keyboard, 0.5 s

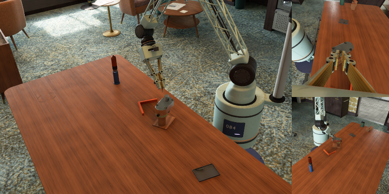R 31 945 1487, 24 76 -60, -92 -1 -39, 10. Base. Camera 1161, -3 57 82, 100 6 0

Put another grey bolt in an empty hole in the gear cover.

> d2 f10 w2 k3 q7 l1 x10
